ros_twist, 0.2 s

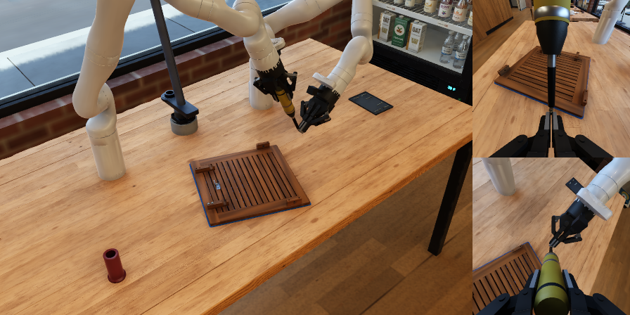R 402 121 1033, -1 44 -90, 79 55 26, 33. L 400 225 872, -2 -78 -63, -100 0 2, 2. Camera 1337 -752 1770, -64 47 -61, 62 79 -4

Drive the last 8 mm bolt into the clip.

right_twist: {linear: {x: -0.004, y: 0.009, z: -0.018}, angular: {x: 0.00, y: 0.04, z: -0.09}}
right_gripper: {position: 0.023}
left_twist: {linear: {x: 0.000, y: 0.000, z: 0.000}, angular: {x: 0.00, y: 0.00, z: 0.00}}
left_gripper: {position: 0.000}
